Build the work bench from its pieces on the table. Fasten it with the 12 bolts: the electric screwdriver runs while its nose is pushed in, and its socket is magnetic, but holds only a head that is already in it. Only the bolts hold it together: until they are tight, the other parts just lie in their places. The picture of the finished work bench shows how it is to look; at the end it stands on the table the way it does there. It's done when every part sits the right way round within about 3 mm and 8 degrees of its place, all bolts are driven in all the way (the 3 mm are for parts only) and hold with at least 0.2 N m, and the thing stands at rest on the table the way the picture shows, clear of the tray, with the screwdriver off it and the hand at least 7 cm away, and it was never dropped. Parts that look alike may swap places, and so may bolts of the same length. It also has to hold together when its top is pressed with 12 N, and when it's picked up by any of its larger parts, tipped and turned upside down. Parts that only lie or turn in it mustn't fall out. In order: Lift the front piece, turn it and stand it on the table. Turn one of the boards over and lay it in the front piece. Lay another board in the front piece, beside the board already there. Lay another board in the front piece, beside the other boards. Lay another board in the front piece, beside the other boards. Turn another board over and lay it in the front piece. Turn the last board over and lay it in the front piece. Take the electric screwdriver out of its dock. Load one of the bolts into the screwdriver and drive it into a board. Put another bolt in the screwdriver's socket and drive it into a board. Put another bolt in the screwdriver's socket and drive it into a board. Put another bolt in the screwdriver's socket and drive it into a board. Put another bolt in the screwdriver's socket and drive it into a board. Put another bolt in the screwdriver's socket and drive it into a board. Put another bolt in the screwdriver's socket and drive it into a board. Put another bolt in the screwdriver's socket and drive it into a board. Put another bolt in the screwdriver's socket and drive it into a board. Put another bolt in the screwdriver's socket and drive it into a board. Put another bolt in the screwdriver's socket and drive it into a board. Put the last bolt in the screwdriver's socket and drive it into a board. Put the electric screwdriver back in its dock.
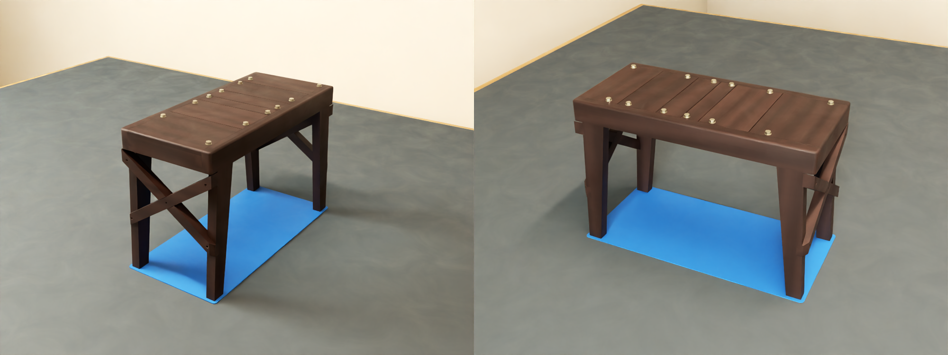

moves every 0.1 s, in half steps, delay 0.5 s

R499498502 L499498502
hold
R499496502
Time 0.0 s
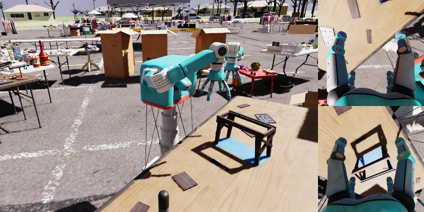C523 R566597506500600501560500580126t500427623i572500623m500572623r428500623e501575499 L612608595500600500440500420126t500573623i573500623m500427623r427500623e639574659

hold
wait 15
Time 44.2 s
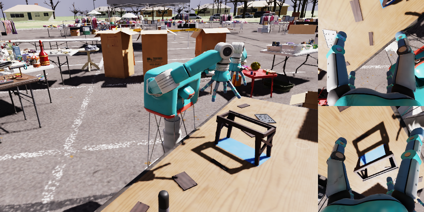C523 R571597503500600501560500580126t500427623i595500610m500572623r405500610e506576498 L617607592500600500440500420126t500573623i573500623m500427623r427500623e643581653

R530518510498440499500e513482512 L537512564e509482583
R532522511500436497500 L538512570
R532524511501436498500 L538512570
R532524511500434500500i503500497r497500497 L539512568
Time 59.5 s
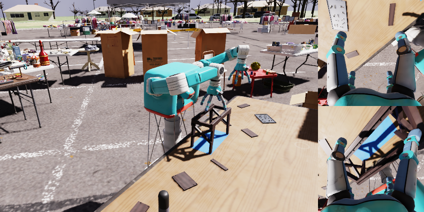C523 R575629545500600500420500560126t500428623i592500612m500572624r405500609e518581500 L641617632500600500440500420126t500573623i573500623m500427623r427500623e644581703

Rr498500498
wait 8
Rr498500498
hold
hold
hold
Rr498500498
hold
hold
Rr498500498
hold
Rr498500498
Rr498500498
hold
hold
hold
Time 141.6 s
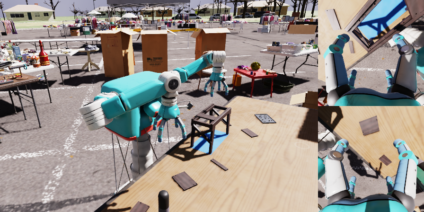C523 R509617448499600500447499415124t500431623i569500623m500569623r431500623e446585423 L585616572500600500448499415119t500567623i567500623m500434623r434500623e585579642

R482498497500504500500 L502498484
R493498500 L500498493
hold
R497496500 L498496499
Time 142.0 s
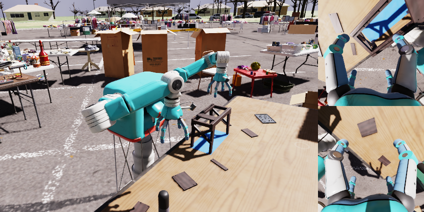C523 R507616446499600500444500417124t500431623i569500623m500569623r431500623e441583420 L588616566499600500444499417119t500567623i567500623m500434623r434500623e588580636

hold
hold
hold
B500500500
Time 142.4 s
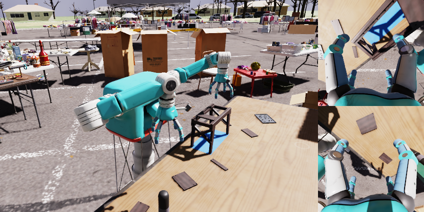C523 R504617445499600500442500419124t500431623i569500623m500569623r431500623e439583420 L589616563500600500442500419119t500567623i567500623m500434623r434500623e589579634

L500498503500498500500
L502500507500494500500
L508502516500484500500
L514506525500474500500
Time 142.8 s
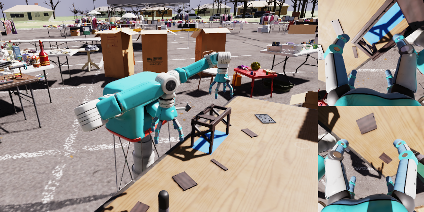C523 R504617445499600500442500419124t500431623i569500623m500569623r431500623e439583420 L589616563500600500442500419119t500567623i567500623m500434623r434500623e589579633

L521512535500464500500
L529516546500454500500
L533518554500444500500
L536520556500440500500
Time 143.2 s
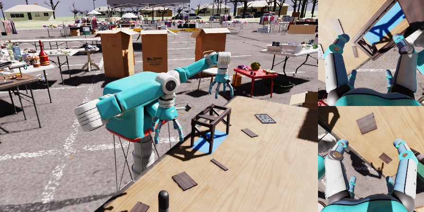C523 R504617445499600500442500419124t500431623i569500623m500569623r431500623e439583420 L590617563500600500444500417119t500567623i567500623m500434623r434500623e588579635

L536520556500440500500
L536520556498440499500
L535522557500438500500
L533522556500440500500
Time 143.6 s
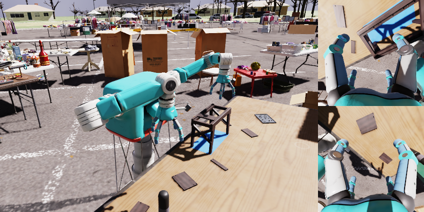C523 R504617445499600501442500419124t500431623i569500623m500569623r431500623e439583420 L595620572500600500472500404119t500567623i567500623m500434623r434500623e585581644

L531526550501440498500
L527534542501440498500
L521544535500442500500
L516550529500442500500
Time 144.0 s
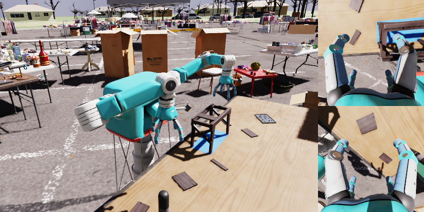C523 R504617445499600501442500419124t500431623i569500623m500569623r431500623e439583420 L603626584500600499518499402119t500567623i567500623m500434623r434500623e579582653

L512556521500440500500
L508564516500440500500
L507568515500440500500
L507568515498440499500
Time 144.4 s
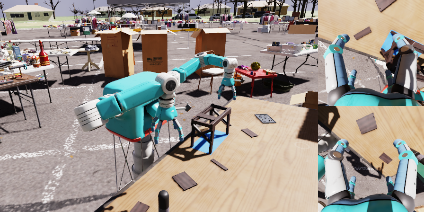C523 R504617445499600500442500419124t500431623i569500623m500569623r431500623e439583420 L609633594500600500559500420119t500567623i567500623m500434623r434500623e575583659

L508566513498440499500
L508566513500440500500
L508564513500444500500e510510493
L506560512501452498500
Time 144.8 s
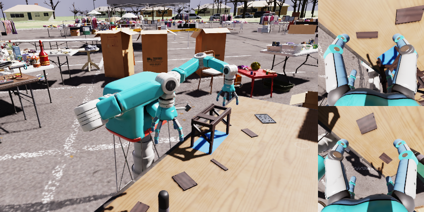C523 R504617445499600500442500419124t500431623i569500623m500569623r431500623e439583420 L612647599500600500589500454119t500567623i567500623m500434623r434500623e574585660

L504550508501464498500
L502542507500476500500
L502528504500486500500
L499516502500494500500
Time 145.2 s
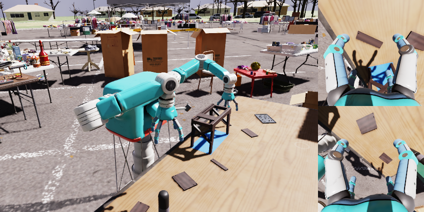C523 R504617445499600500442500419124t500431623i569500623m500569623r431500623e439583420 L614663602500600500600500497119t500567623i567500623m500434623r434500623e576588660

L499506502
hold
hold
hold
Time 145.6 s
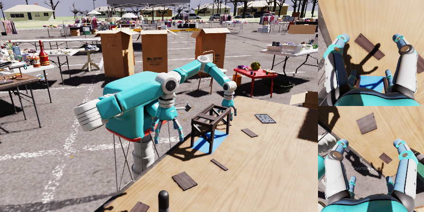C523 R504617445499600500442500419124t500431623i569500623m500569623r431500623e439583420 L615674603500600500598500521119t500567623i567500623m500434623r434500623e578591658

hold
hold
hold
hold
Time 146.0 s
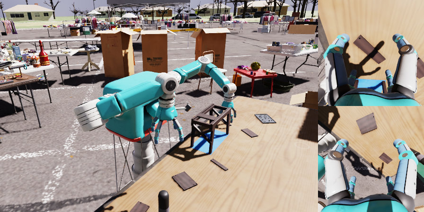C523 R504617445499600500442500419124t500431623i569500623m500569623r431500623e439583420 L615676603500600500597500523119t500567623i567500623m500434623r434500623e578591658

hold
hold
hold
hold
L497500500
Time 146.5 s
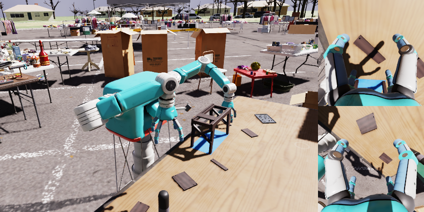C523 R504617445499600500442500419124t500431623i569500623m500569623r431500623e439583420 L615675603500600500597500523119t500567623i567500623m500434623r434500623e578591658

L497504500
L497512500
L499518502
L497522500500502500500
L497520500
L499518502
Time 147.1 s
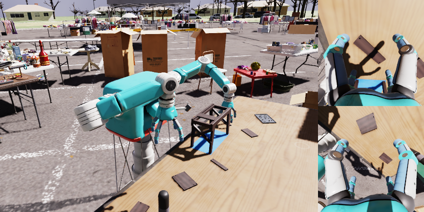C523 R504617445499600500442500419124t500431623i569500623m500569623r431500623e439583420 L615676603500600500597500523119t500567623i567500623m500434623r434500623e578591658

L500512500
L500508500
hold
L499500502
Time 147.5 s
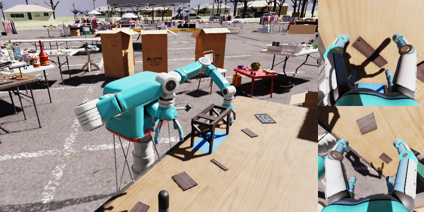C523 R504617445499600500442500419124t500431623i569500623m500569623r431500623e439583420 L614681603500600500598500522119t500567623i567500623m500434623r434500623e579593657

hold
hold
hold
hold
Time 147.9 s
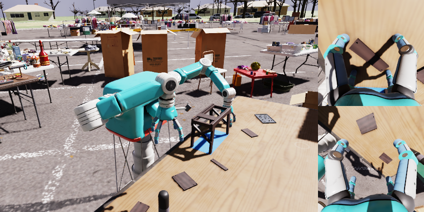C523 R504617445499600500442500419124t500431623i569500623m500569623r431500623e439583420 L615684603500600500598500522120t500567623i567500623m500434623r434500623e580594656

Lt500496500i495500500m500504500r504500500
L497496500t500488500i488500500m500512500r512500500
L499494502i488500500r512500500
L500494500t500490500i488500500m500512500r512500500
Lt500494500i495500500m500511500r506500500
Lt500496500i500500501m500505500r499500500
Lt500495500m500505500r499500500
Lt500494500m500503500
Lt500502500i492500500m500506500r509500501
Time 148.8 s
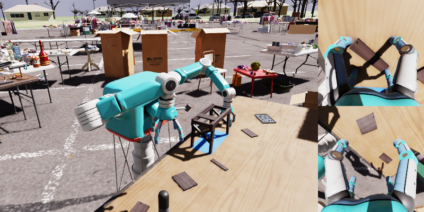C523 R504617445499600500442500419124t500431623i569500623m500569623r431500623e439583420 L615683604500600500598500522099t500557623i557500623m500444623r443500623e580594657

Lt500499500i485500500m500512499r515500501
Lt500496500i480500499m500515498r520500500
Li481500500
Lt500502500i489500500m500500501r511500500
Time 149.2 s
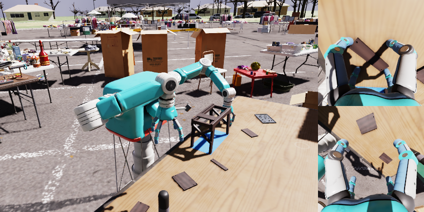C523 R504617445499600500442500419124t500431623i569500623m500569623r431500623e439583420 L615683603500600500598500522086t500551623i558500623m500451623r442500623e580594657

L498502503t500499500i488500500m500502500r513500499
Lt500497499i486500499m500503499r513500499
Lt500494499i485500499m500506498r514500499
Lt500501500i495500500m500487501r503500500
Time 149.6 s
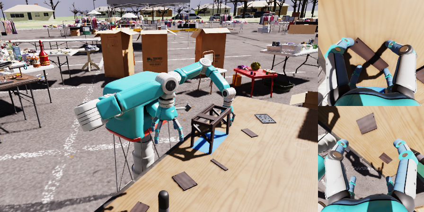C523 R504617445499600500442500419124t500431623i569500623m500569623r431500623e439583420 L615683603500600500598500522070t500548623i554500623m500463622r446500623e580594657

Lr504500500
Lt500503500i494500500r505500500
L499500502t500501500i493500500
L499496502i492500500m500498500r506500500
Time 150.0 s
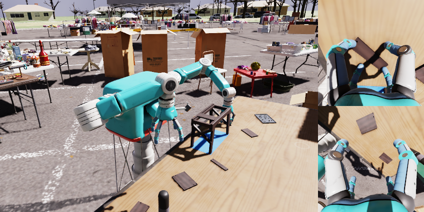C523 R504617445499600500442500419124t500431623i569500623m500569623r431500623e439583420 L615682603500600500598500522063t500544623i551500623m500468621r450500623e580594657

L498488503r507500500
L497480500i491500500
L498472499i490500500r508500500
L500474500r509500500
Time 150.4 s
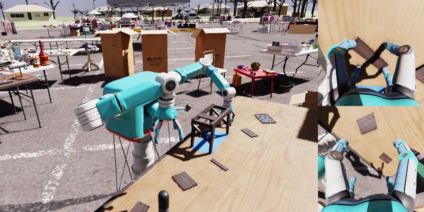C523 R504617445499600500442500419124t500431623i569500623m500569623r431500623e439583420 L615682603500600500598500522079t500547623i551500623m500454623r450500623e580594657

L500480503i489500500r510500500
L499488502
Li488500499r511500500
Li488500499r512500500
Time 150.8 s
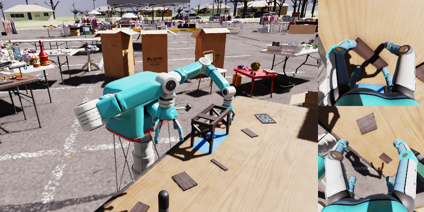C523 R504617445499600500442500419124t500431623i569500623m500569623r431500623e439583420 L615679603500600500598500522080t500547623i550500623m500454623r450500623e579593657

Li487500499r513500499
Lr514500499
Li487500499r515500499
L498492499i486500499
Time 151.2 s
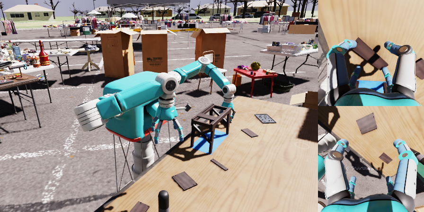C523 R504617445499600500442500419124t500431623i569500623m500569623r431500623e439583420 L615677603500600500598500522080t500547623i549500623m500454623r449500623e578592658

L497484498498498499500r516500499
L494472495498496499500i485500498r517500498
L491456491500492500500i484500498r518500498
L491440486500490500500
L486426482500486500500i483500498r519500498
L484418478500484500500i482500498
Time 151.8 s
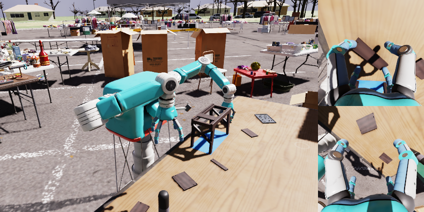C523 R504617445499600500442500419124t500431623i569500623m500569623r431500623e439583420 L615676603500600500598500522080t500547623i549500623m500454623r449500623e578591658

L482414477500484500500r520500498
L482412477500484500500i481500498r521500498
L482412477502484501500r521500497
L480416476502484501500i480500497r522500497
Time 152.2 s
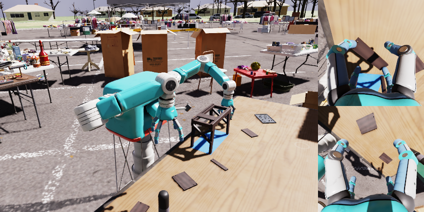C523 R504617445499600500442500419124t500431623i569500623m500569623r431500623e439583420 L613666601500600500596500528080t500547623i550500623m500454623r450500623e576588659

L480424470499484502500i479500497r523500497
L473434463499484502500e510484480
L467448454500484500500i478500497r524500496
L461462445500484500500
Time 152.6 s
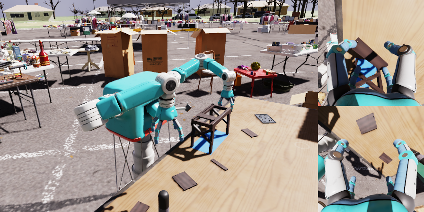C523 R504617445499600500442500419124t500431623i569500623m500569623r431500623e439583420 L609648596501600500592499540080t500547623i550500623m500454623r450500623e575584659

L454478437500484500500i477500497r525500496
L451486432500484500500i476500496r526500496
L447490430500484500500
L449492428500482500500i475500496r527500495
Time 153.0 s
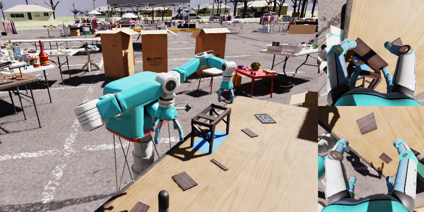C523 R504617445499600500442500419124t500431623i569500623m500569623r431500623e439583420 L604633588500600500586500551080t500547623i550500623m500454623r450500623e578582655

L449492428499484502500
L447492430499484502500i474500496r528500495
L447492430500484500500i473500495r529500495
L447492430500484500500r529500494
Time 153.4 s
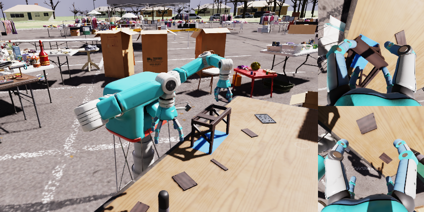C523 R504617445499600500442500419124t500431623i569500623m500569623r431500623e439583420 L595629574500600500579500561080t500547623i550500623m500454623r450500623e585581644

L449492431498484499500i472500495r530500494e510484421
L455496440498486499500
L465502453499488502500i471500494r531500493
R499498502 L475508467499492502500
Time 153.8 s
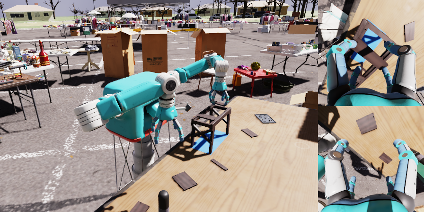C523 R504617445499600500442500419124t500431623i569500623m500569623r431500623e439583420 L584628558500600500571500570080t500547623i550500623m500454623r450500623e591579628

L484510481i470500494r532500493
L491508491500498500500i469500494
L497506498i469500493r533500492
L500504500i468500493
